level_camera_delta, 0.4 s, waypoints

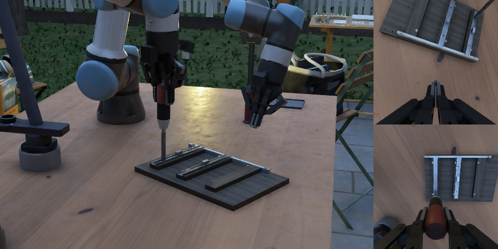R -52 368 1360, 1 100 2, 72 0 -69, 31. L 182 468 1482, -30 93 -21, -87 -17 46, 2. Camera 1324, 0 31 95, 100 0 0

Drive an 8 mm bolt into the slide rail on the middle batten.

R500504500500500500479 L461496410482534499498
